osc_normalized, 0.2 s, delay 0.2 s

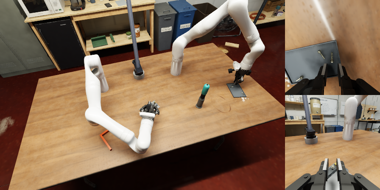R 413 -11 101, -89 44 -13, 44 90 1, 17. L 358 714 49, 0 0 -100, -90 44 0, 22. Camera 1001 -186 923, -64 13 -76, 26 96 -5

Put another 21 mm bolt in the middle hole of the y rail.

[0.031, -0.015, 0.031, 0.000, 0.000, 0.000, 0.60, 0.000, 0.000, 0.000, 0.000, 0.000, 0.000, 0.49]
